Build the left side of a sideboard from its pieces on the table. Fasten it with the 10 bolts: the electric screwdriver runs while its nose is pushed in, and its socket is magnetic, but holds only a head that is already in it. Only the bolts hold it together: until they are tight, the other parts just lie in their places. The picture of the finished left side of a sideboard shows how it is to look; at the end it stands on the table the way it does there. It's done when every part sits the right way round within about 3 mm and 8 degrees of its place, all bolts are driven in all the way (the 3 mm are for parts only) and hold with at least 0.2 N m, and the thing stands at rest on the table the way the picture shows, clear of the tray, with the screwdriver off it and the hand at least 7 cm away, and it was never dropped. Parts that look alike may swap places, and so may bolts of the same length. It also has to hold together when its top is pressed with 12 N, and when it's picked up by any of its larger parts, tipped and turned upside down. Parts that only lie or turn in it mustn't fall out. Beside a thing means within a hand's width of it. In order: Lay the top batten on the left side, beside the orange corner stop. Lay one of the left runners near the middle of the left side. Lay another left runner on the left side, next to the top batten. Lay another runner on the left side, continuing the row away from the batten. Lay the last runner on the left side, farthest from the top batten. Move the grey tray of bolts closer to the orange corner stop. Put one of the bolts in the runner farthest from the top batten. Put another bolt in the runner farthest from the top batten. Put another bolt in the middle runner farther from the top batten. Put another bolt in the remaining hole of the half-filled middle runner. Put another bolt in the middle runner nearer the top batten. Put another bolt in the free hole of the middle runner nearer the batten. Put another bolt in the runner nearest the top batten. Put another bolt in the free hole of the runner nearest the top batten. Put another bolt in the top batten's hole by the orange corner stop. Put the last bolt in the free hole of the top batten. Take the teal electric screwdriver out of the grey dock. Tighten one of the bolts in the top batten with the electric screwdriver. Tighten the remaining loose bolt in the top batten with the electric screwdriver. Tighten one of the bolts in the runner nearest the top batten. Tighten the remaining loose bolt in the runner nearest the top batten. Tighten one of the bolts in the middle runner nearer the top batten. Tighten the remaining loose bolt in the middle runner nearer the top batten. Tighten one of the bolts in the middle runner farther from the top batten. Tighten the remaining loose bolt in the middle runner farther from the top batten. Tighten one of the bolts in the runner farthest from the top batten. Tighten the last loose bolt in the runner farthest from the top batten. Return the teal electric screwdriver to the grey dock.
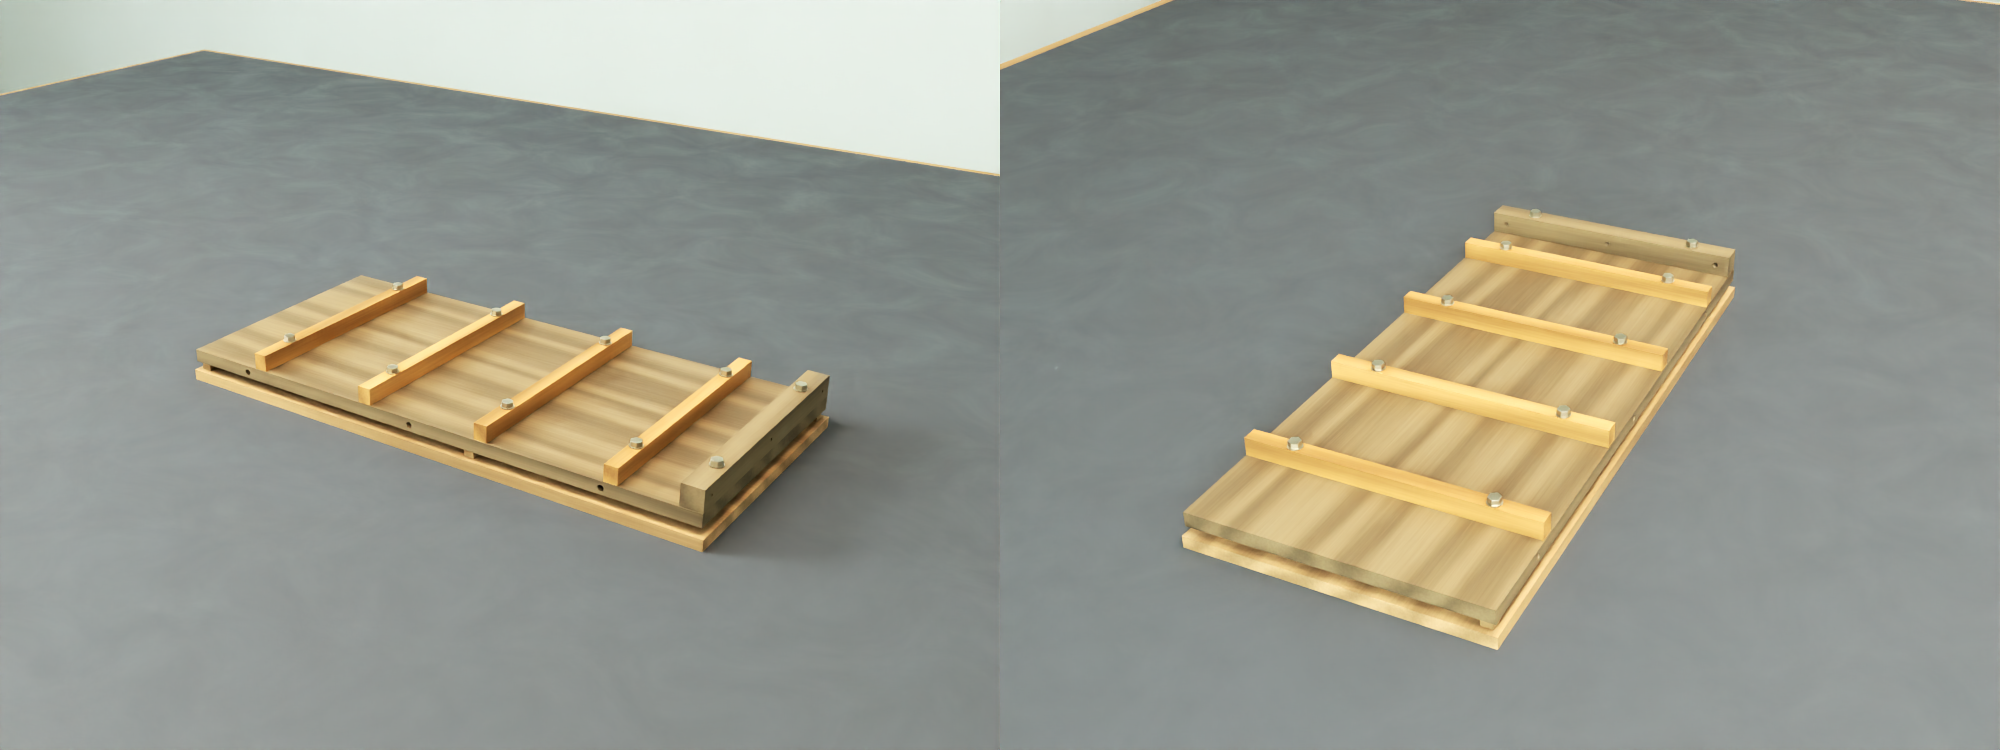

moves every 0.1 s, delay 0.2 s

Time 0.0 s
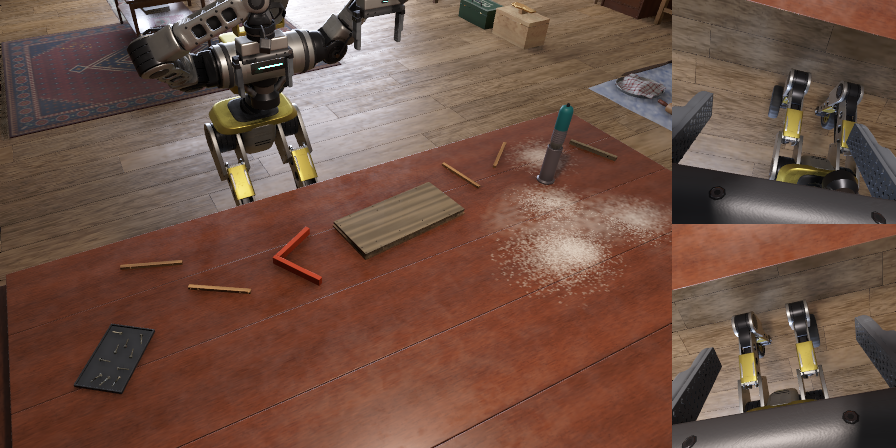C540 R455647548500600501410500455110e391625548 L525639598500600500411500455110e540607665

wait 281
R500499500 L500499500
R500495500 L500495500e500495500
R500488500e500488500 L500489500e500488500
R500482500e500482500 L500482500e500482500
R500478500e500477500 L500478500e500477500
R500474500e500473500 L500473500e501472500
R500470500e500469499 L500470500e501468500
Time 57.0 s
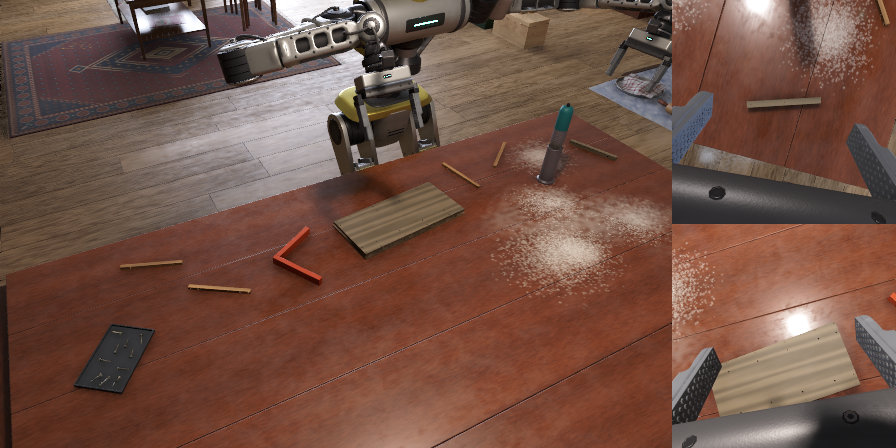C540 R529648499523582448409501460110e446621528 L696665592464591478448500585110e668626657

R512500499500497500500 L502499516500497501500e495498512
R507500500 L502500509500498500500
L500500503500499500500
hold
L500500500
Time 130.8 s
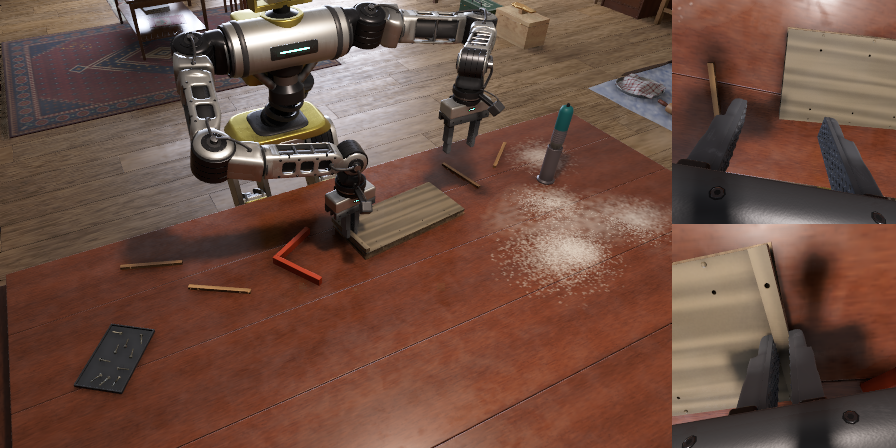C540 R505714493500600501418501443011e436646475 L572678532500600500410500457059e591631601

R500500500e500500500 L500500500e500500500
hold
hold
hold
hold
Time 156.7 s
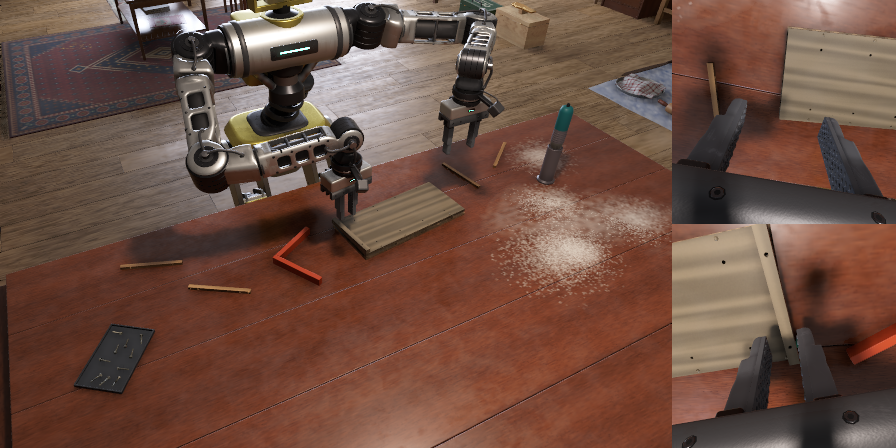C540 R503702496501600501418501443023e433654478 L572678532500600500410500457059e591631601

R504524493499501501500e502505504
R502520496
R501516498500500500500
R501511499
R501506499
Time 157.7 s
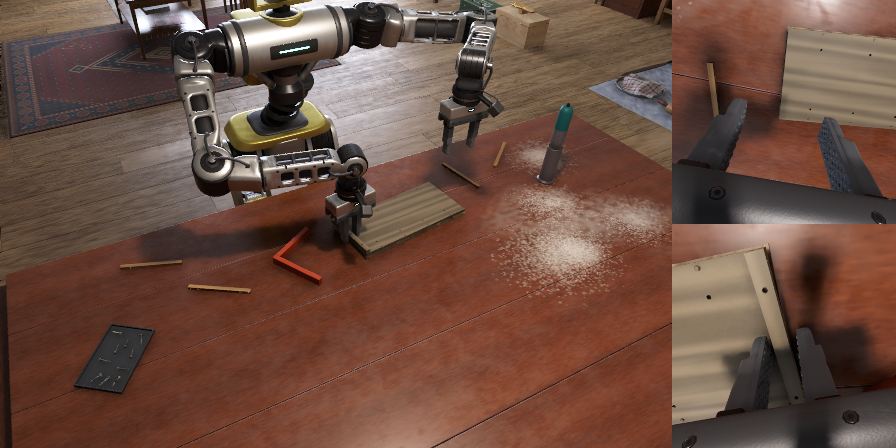C540 R506716493500600500418500443012e435658480 L572678532500600500410500457059e591630601

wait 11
R499502500
R499500500
R499498501500501500500
R498495501500502500500
R498494501500502500500
R498494501500502500500
R498495502500502500500
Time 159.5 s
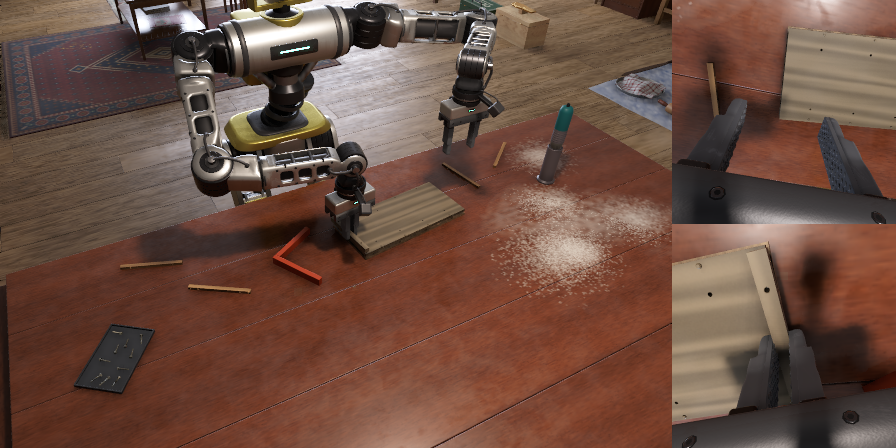C540 R505714493500600500417500444011e434658480 L572678532500600500410500457059e591630601

R498497502500502500500
hold
hold
hold
hold
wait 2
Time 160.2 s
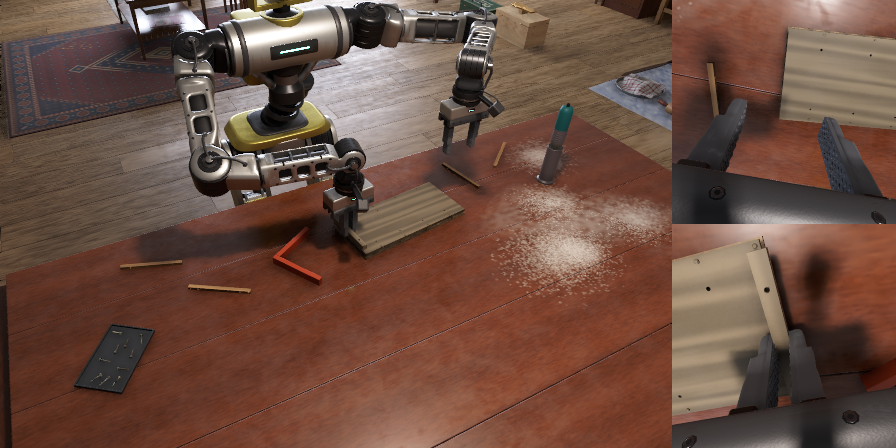C540 R504713494500600500415500447011e434658480 L572678532500600500410500457059e591630601

hold
hold
hold
hold
hold
R499500500
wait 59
R501500500
R503502499
R506503498
R506504498e504505504
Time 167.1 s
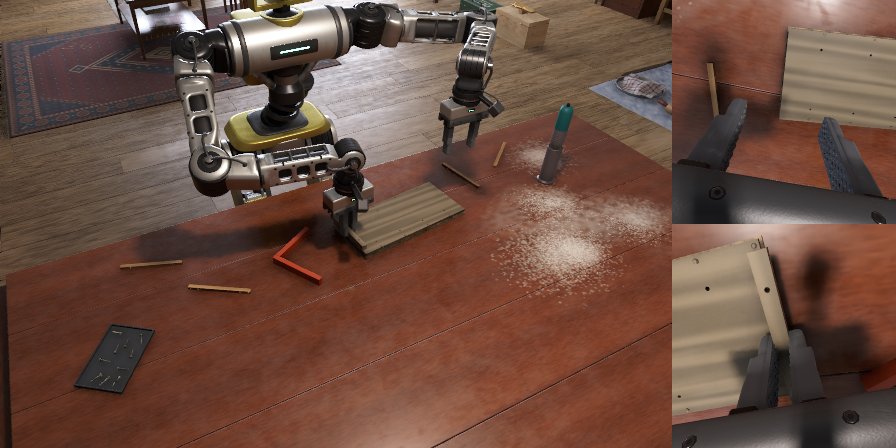C540 R504713494500600500415500447011e433658480 L572678532500600500410500457059e591630601

hold
R501501500
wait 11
R500501500 L500501500
R500503500 L500503500
R500505500 L500506500e500506500
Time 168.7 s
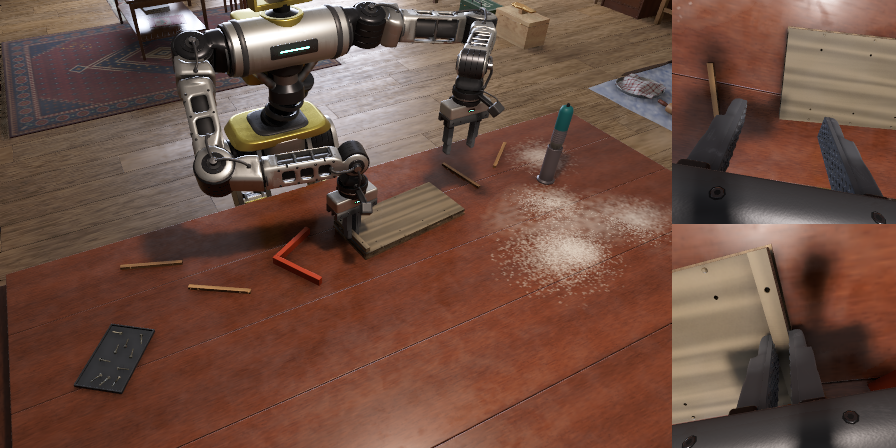C540 R506714493500600500415500447011e435659481 L572678532500600500410500457059e591630601

R500506500 L500507500
R500505500 L500505500
R500500500 L500499500
L500498500
hold
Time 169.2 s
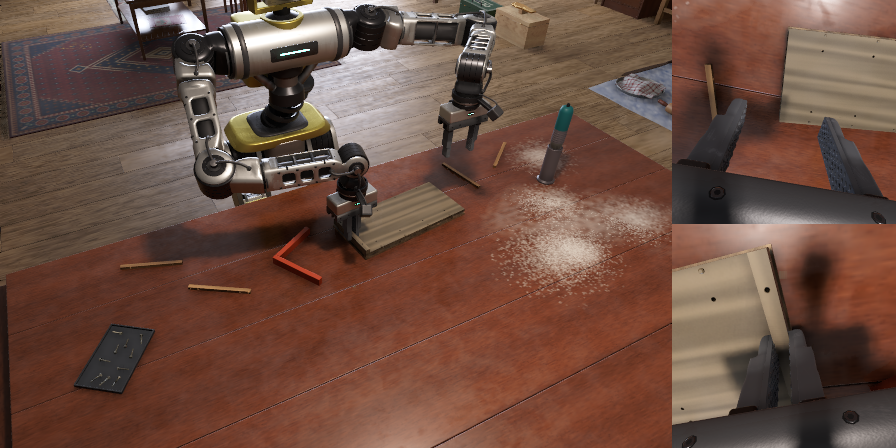C540 R506716493500600500415500447011e435661481 L572681532500600500410500457059e591632601

hold
hold
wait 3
R500500500500500500514
R500500500500500500512
hold
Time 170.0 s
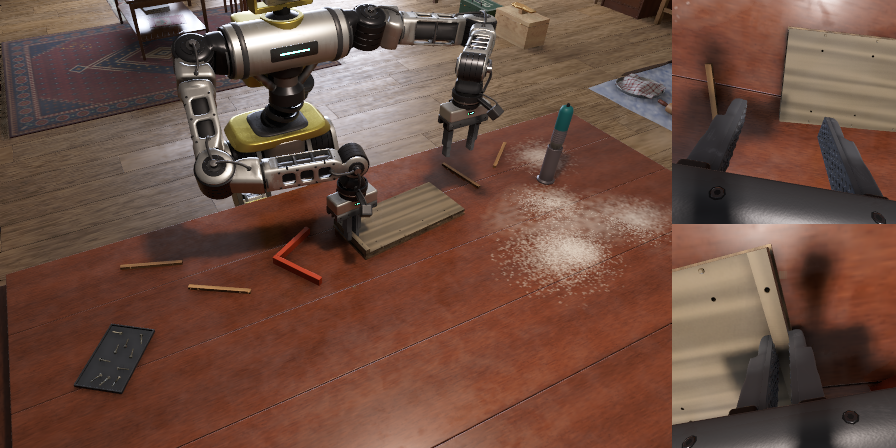C540 R506716493500600500415500447013e435661481 L572680532500600500410500457059e591632601

R500497500
R499493500
R498485502
R497479504
R496476505
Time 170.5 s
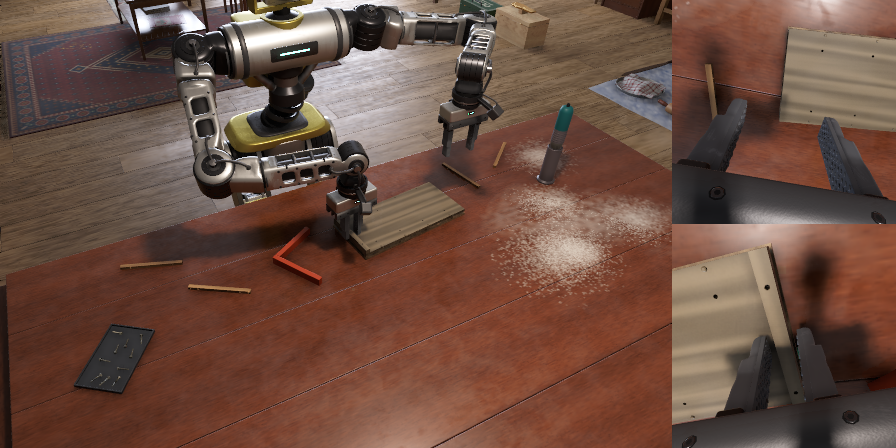C540 R506714493500600500415500447023e435660481 L572680532500600500410500457059e591632601

R495475506
R496480506
R498488505
R499494503
hold
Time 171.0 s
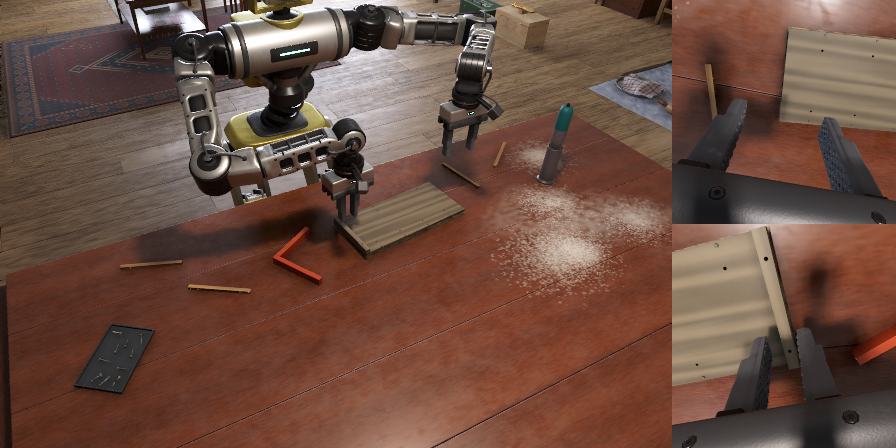C540 R504702496500600500415500447023e435657479 L572680532500600500410500457059e591632601

hold
hold
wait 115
L501502502500496499500
L502504505500491499500
L503509511500483498500
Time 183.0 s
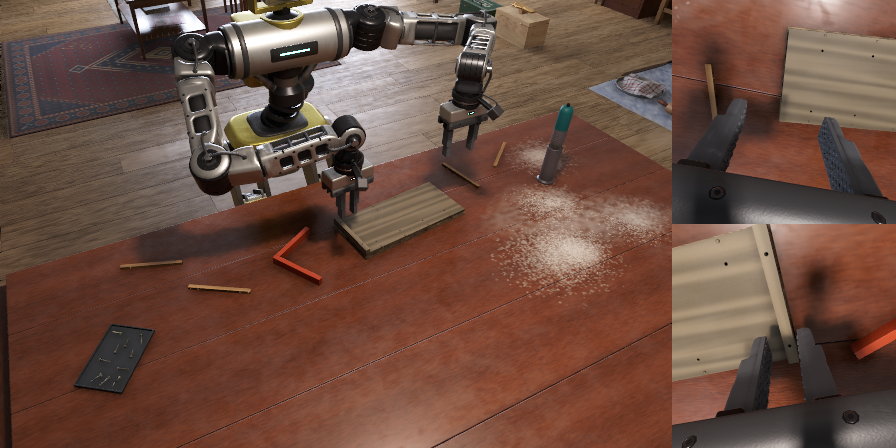C540 R504701497500600500415500447023e435656479 L572680532500600500410500457059e591632601

L505513517501475497500
L507516522501468495500
L507519525500463494540
L508520526499460494540
L509520526498459494536
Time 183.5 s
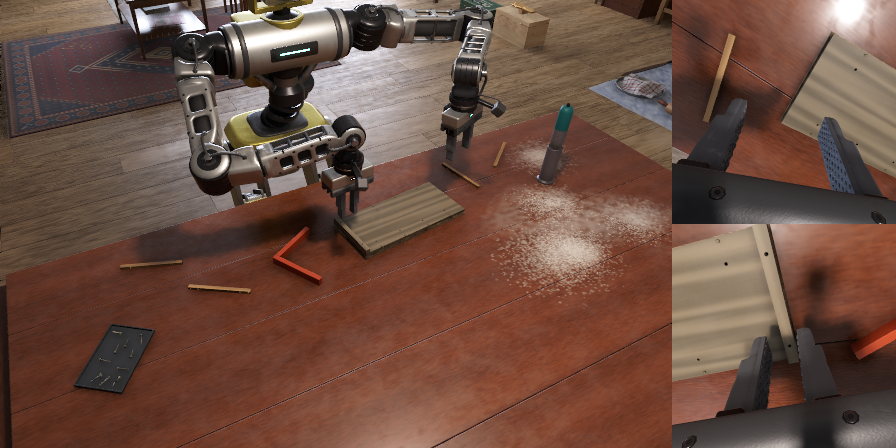C540 R504701497500600500415500447023e435656479 L575688542507600503443506418074e589630610

L508520525497460494500
L508520525497460493500
L507519523497463493500
L505517520497468494500
L504512515497477496500
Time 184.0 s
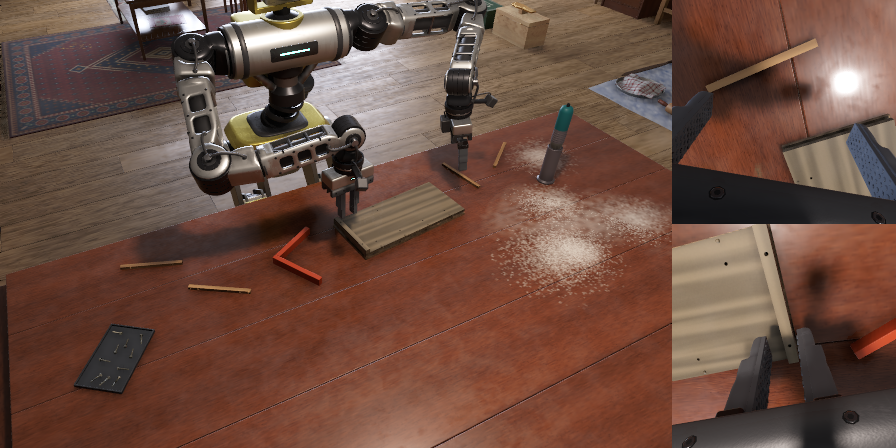C540 R504701497500600500415500447023e435656479 L579698554515599506508505400110e587627618

L503508510498485497500
L501504505500492499500
hold
L500500500500500500500
hold
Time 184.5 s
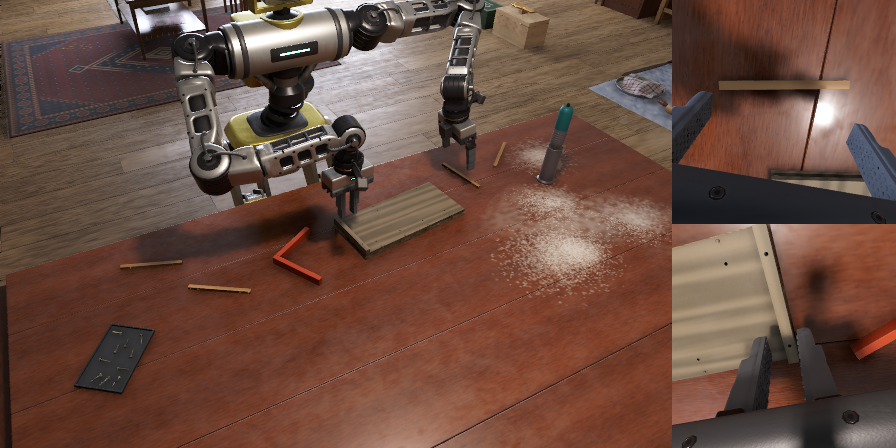C540 R504701497500600500415500447023e435656479 L581703560519598509539501408110e585625622

hold
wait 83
L501500500
L502501499500504501500
L503503497501510502500
L506505495502519504500
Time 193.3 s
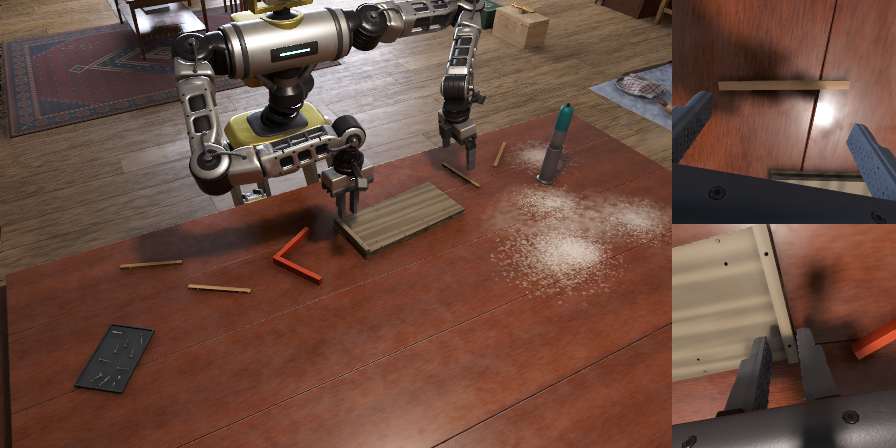C540 R504701497500600500415500447023e435656479 L581703560519598508538501408110e585625622

L508507493502528506500
L510509492503535507500
L512510491503539507460
L513510490502541507460
L514510490501541507460
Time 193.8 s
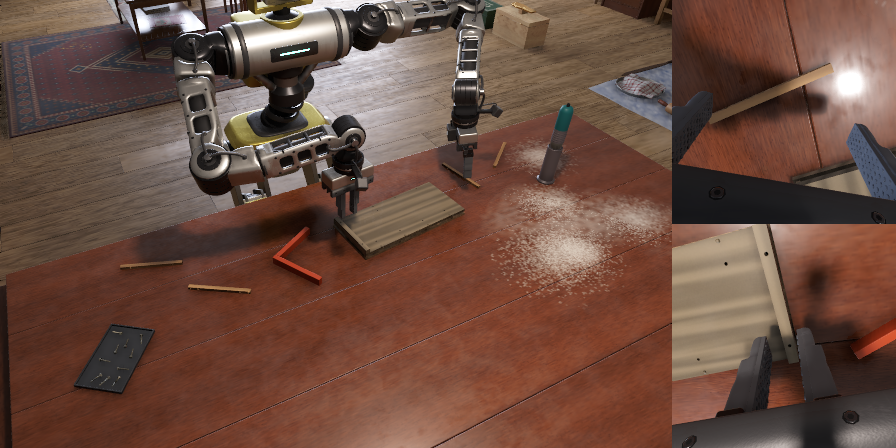C540 R504701497500600500415500447023e435656479 L585707557512599505491506401110e586626621

L514511491500539507460
L513512492499536506500
L510513494499529504500
L506514495499520503500
L503515497500511501500
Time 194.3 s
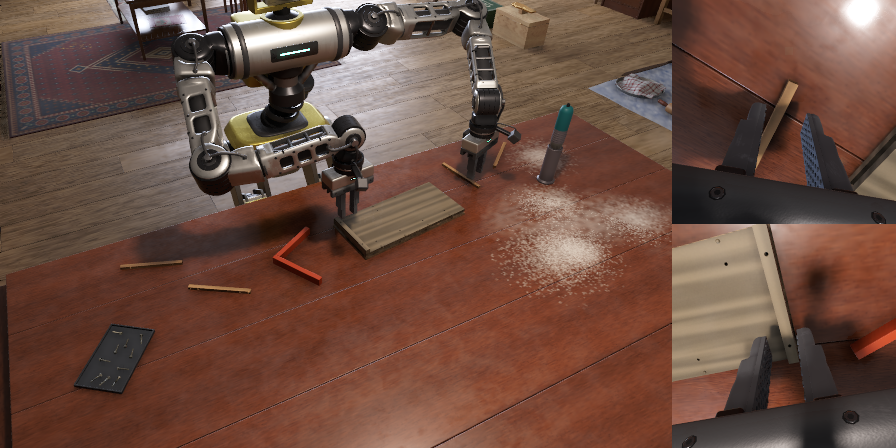C540 R504701497500600500415500447023e435656479 L592713552502600500428502431030e587629618

L502515499
L500511500
L500507500
hold
L499501500500500500470
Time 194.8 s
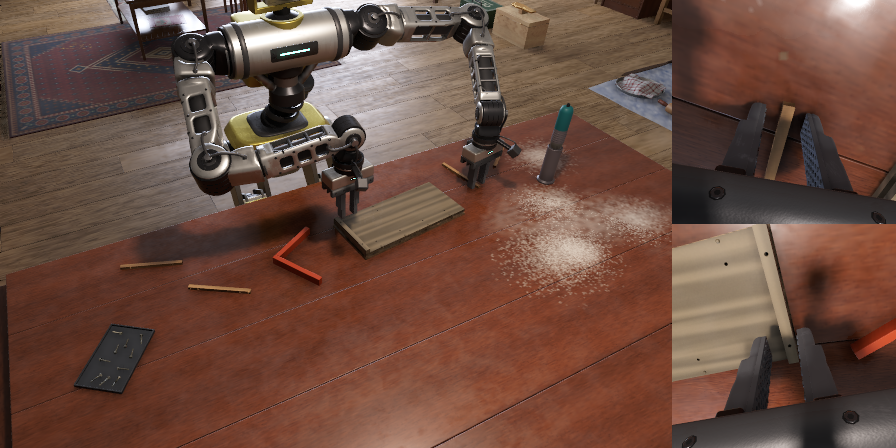C540 R504701497500600500415500447023e435656479 L594720551500600500419500441030e588632615

hold
hold
hold
hold
hold
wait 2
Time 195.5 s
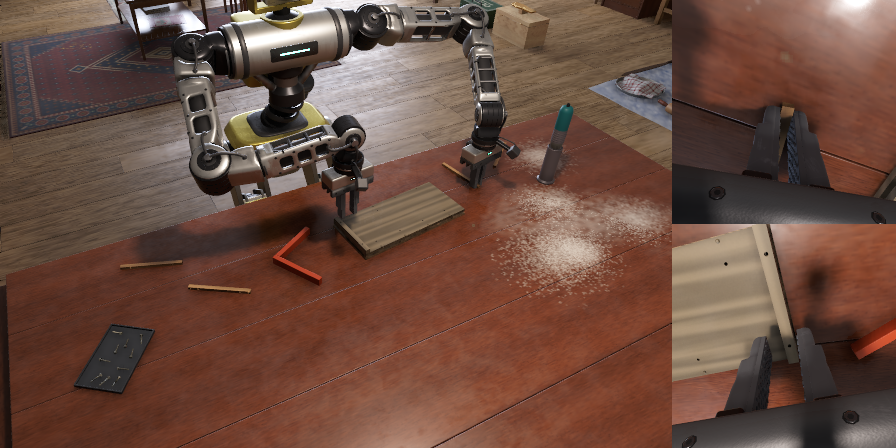C540 R504701497500600500415500447023e435656479 L593720551500600500419500441009e588632615

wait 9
R499496500501500497500 L500496500
R497491501502500493500 L500491500
R494483501504501487500 L497483497499500501500
R491473500506502480500 L492477493499501502500
R488464499508502473500 L483474487498502504500
R486458499510501469506e432502503 L474475481496502506500
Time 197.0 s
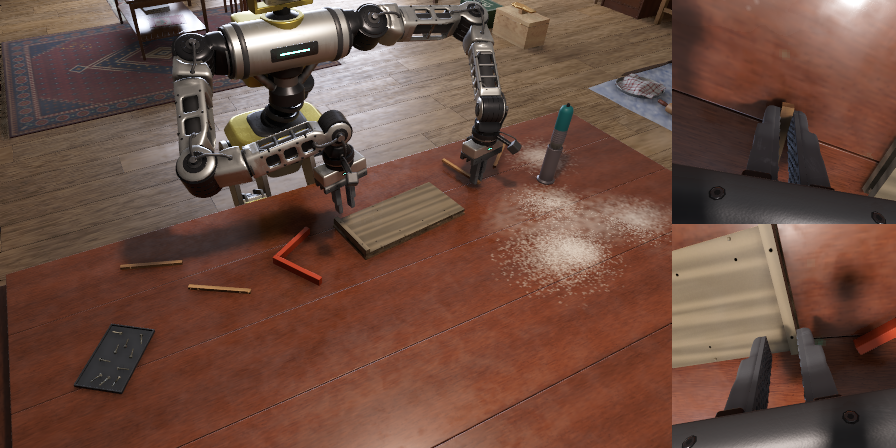C540 R501693497519598506417519448023e423657477 L592714549499600499419499442009e587630616

R486458499510501470500 L467478475494502507500
R487462500509502473500 L463483471494503508500
R490472500507501479500 L461486468494504508500e505506483
R493482500505500486500 L460486469493504508500
R497490500503500492500 L461486469493503508500
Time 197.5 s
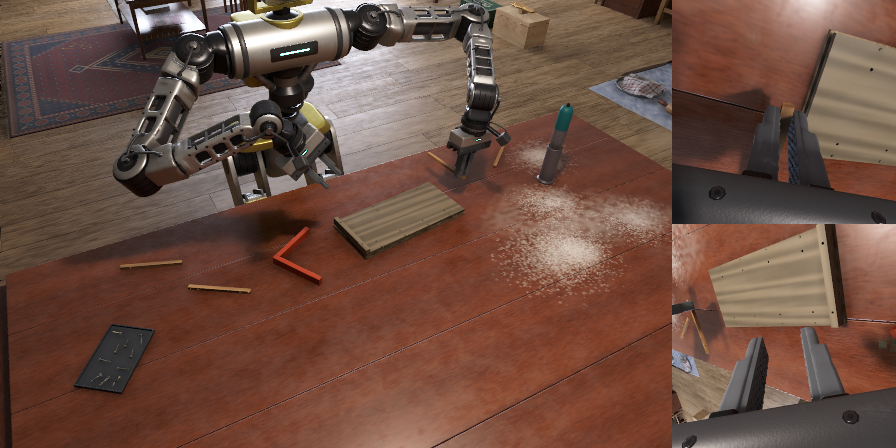C540 R494673497564574518437565457029e392658482 L574703536486598490417483447009e589632611

L460486470493503509500
L460485469493503509500
L460484469493503508500
L459483469493503508500e502509474
L459483470492503508500
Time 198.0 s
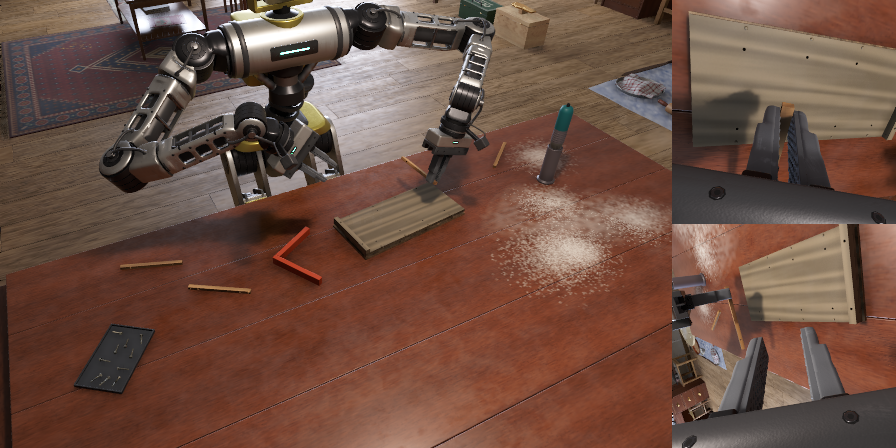C540 R494671497569569520442570459029e388658484 L554695521472594480418465454009e590636602

L460483470492503508500
L460483470492503508500
L461484470492503508500
L461485470492503508500
L461485470492503507500
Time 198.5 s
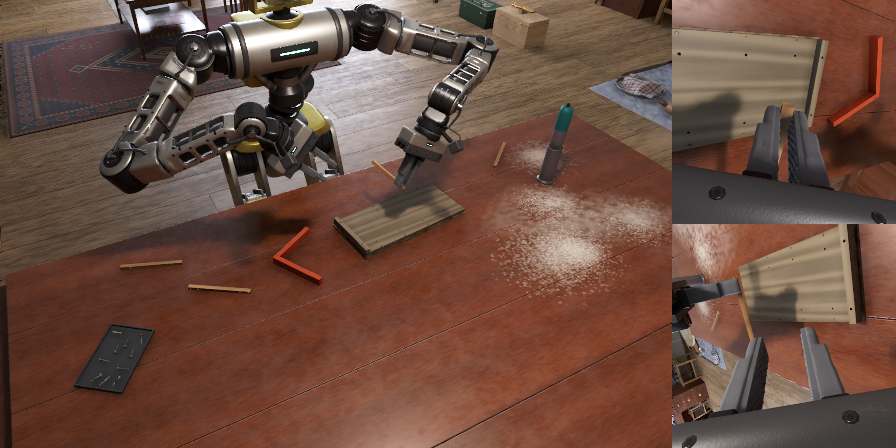C540 R494671497569569520442570459029e388658483 L532686504457585470422448465009e590642587

L460484470492502507500e490507467
L463484472493502507500
L468485476493502506500
L476488482495501505500
L485492488497501503500
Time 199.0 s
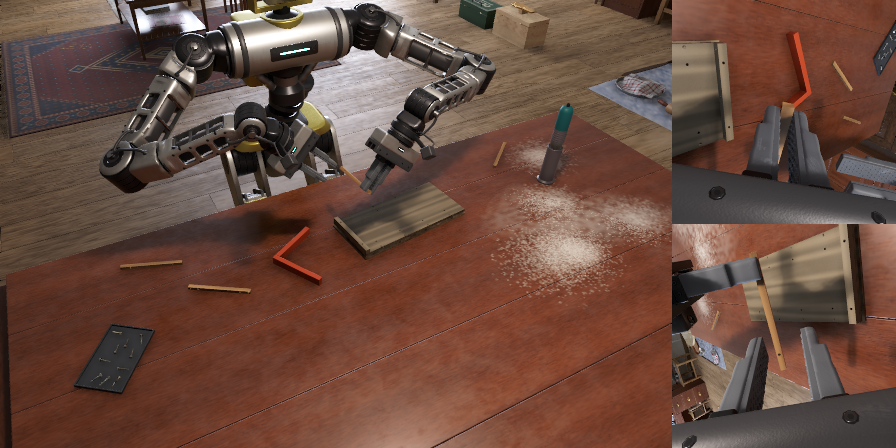C540 R494671497569569520442570459029e388658484 L510677487444573460429433478009e584648567

L493496493498501502500
hold
L499500500
hold
hold
hold
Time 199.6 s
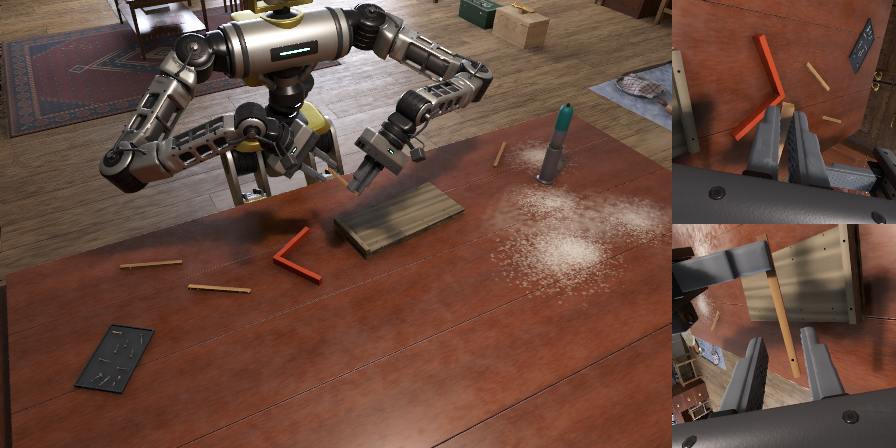C540 R494671497569569520442570459029e388658484 L506675484441570459431430481009e582649563

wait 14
R501501500
R503503500
R506506501
R508507501
R509508501500501500500
R510509500
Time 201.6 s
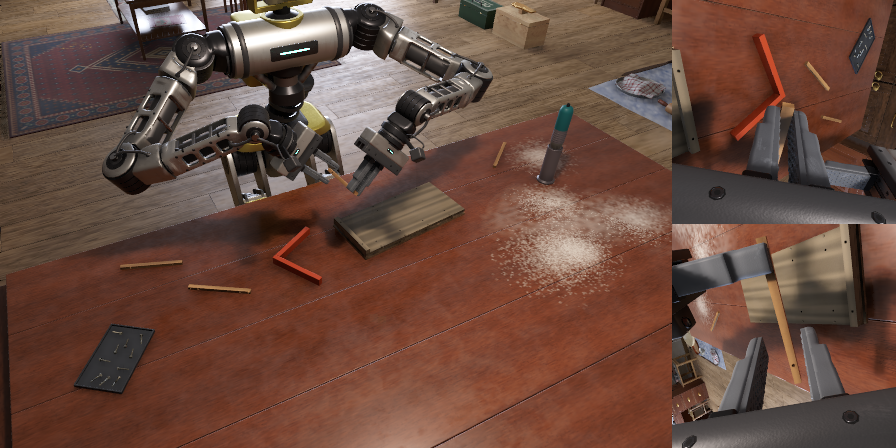C540 R496673497569569520442570459029e390660484 L506675484441570459431430481009e582649563

R509508500
R508506500500500501500
R505504500
R503502500
R501501500
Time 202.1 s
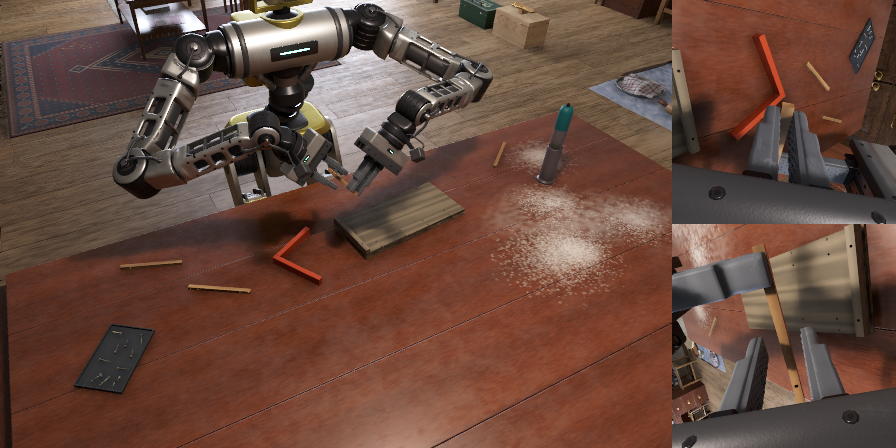C540 R500676497569570519441570460029e394662483 L506675484441570459431430481009e582649563

hold
R500500500500500500472
hold
hold
hold
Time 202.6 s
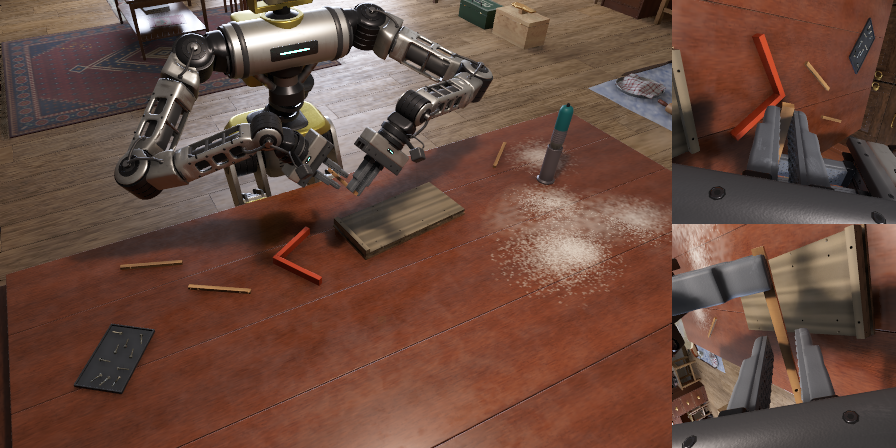C540 R501677497569570519441570460007e395662483 L506675484441570459431430481009e582649563

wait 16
L500500500500500500517
hold
hold
hold
L501499501
L503497502
L506493504
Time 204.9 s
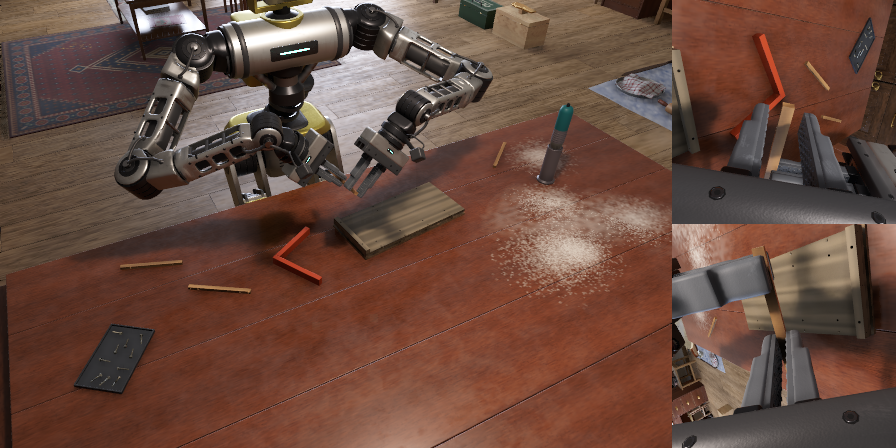C540 R501677497569570519441570460006e395662483 L506675484441570459431430481026e582649563

L510488508498502500500
L513486511496505500500
L514489514493510501500
L514493515489516502500
L511500514484521502500
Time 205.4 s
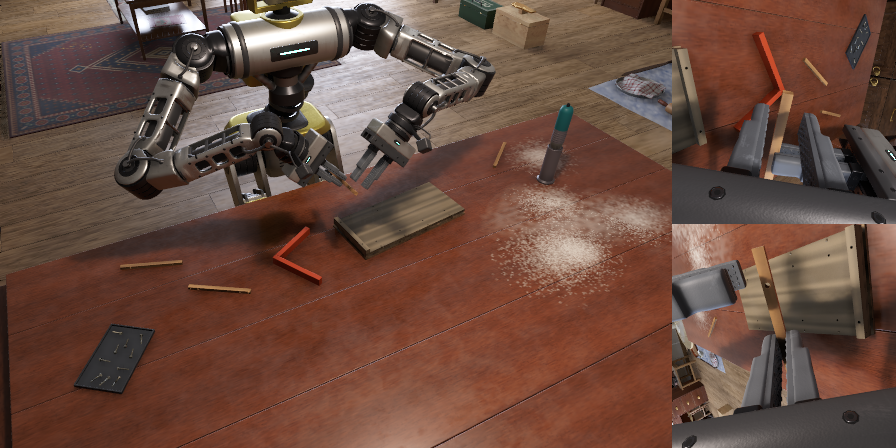C540 R501677497569570519441570460006e395662483 L510670487440568459430430485026e584647568

L508507513479525503540
L506510513476527504540
L506510513474527505540
L505510514473525505540
L505510514472523506533
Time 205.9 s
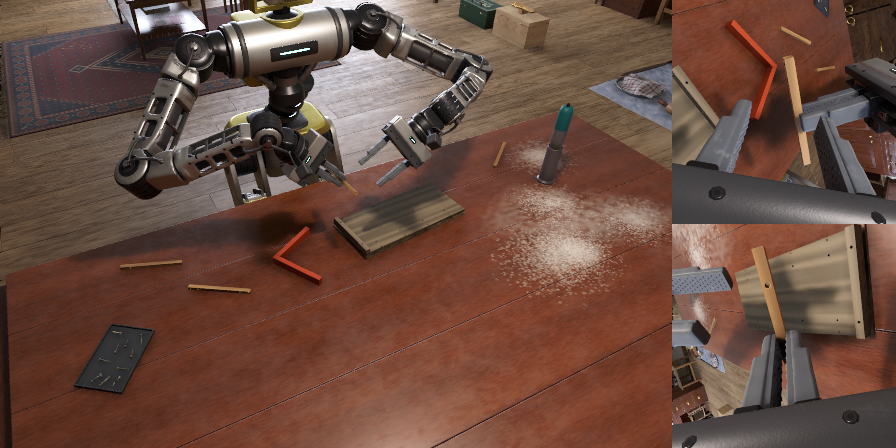C540 R501677497569570519441570460006e395662483 L516671495422553467438430535065e585653579

L506508513474520506500
L505507511478516505500
L503505507484511504500
L502503505490507503500
hold
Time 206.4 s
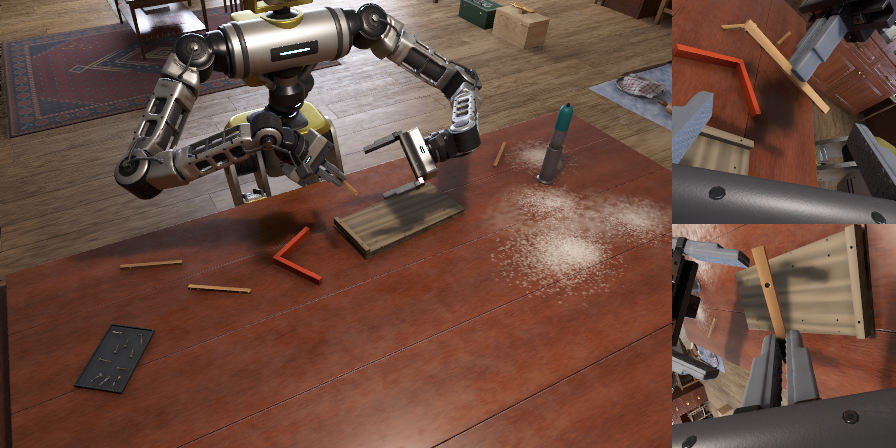C540 R501677497569570519441570460006e395662483 L519676502407531481468454583110e581663583

hold
hold
hold
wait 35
L502501502501500499500
L505503505503499498500e506493507
